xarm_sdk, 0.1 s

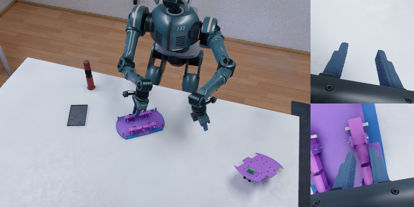R 577 -63 39, 16 -23 -96, -82 -57 0, 24. L 588 305 96, -15 23 -96, 82 57 1, 46. Base. Camera 1630 364 1378, -64 -19 -74, -29 96 0
right.set_servo_cartesian([576.8, -63.4, 39.4, 180.0, -16.4, -55.4])
right.set_gripper_position(182)
left.set_servo_cartesian([587.7, 305.2, 95.6, 179.6, -15.7, 125.2])
left.set_gripper_position(352)
base.move(0.0, 0.0, 0.0)

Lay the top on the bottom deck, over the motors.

right.set_servo_cartesian([574.2, -61.6, 68.0, 179.9, -16.4, -55.5])
right.set_gripper_position(352)
left.set_servo_cartesian([587.6, 305.1, 95.4, 179.6, -15.8, 125.1])
base.move(-0.1, 0.0, 0.0)
